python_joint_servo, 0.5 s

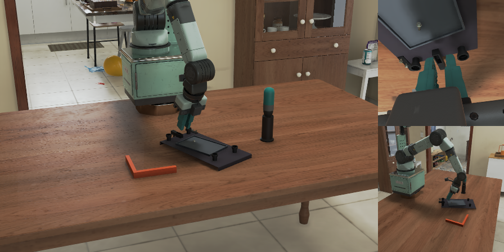R joints 6 57 13 98 -20 53 3, 411 -27 76, -40 -11 -91, 28 -96 -1, 15. Camera 1975 -529 685, -89 30 -35, 32 95 -1
arm.servo_j([0.107, 0.996, 0.224, 1.703, -0.345, 0.917, 0.049])
arm.gripper.move(0.015)

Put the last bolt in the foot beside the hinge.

arm.servo_j([0.042, 1.258, 0.213, 1.244, -0.215, 1.436, 0.096])
